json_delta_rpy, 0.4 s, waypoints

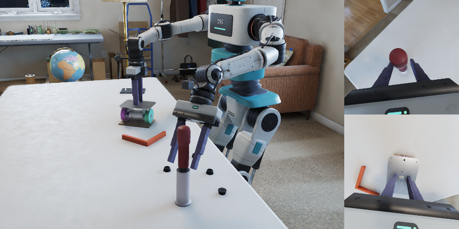R 564 9 108, -1 0 -100, -62 -78 1, 36. L 638 660 135, 46 33 -82, 59 -81 0, 61. Base. Camera 981 1400 572, -36 -87 -34, -92 39 0

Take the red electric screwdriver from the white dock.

{"right": {"position": {"x": 0.0, "y": 0.1, "z": 0.3}, "rotation": {"roll": 0.0, "pitch": 0.1, "yaw": 0.0}}, "left": {"position": {"x": 0.8, "y": 1.8, "z": 2.0}, "rotation": {"roll": 0.2, "pitch": -0.1, "yaw": 0.0}, "grip": 0.16}, "base": {"forward": -0.1, "left": -0.1, "turn_left": 0.0}}
